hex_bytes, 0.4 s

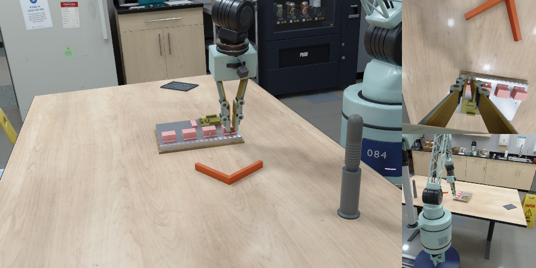R 62 478 1250, -4 98 21, -98 0 -18, 12. Base. Camera 550, -2 38 93, 100 6 0

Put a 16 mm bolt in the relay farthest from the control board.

58E84977D7AC9355F1EE8800800800
